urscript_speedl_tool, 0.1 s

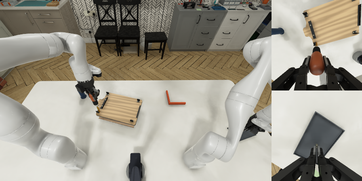R 720 777 320, 0 100 0, -73 0 68, 2. L -244 551 415, 0 100 -3, 85 -2 -53, 34. Camera 1581, 0 77 63, 100 0 0

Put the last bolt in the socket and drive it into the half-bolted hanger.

speedl(in_tool([0.000, 0.000, 0.000, 0.00, 0.00, 0.00]), a=5) # right
rq_move(255) # right
speedl(in_tool([0.000, 0.002, -0.004, 0.00, 0.01, -0.38]), a=5) # left
rq_move(255) # left
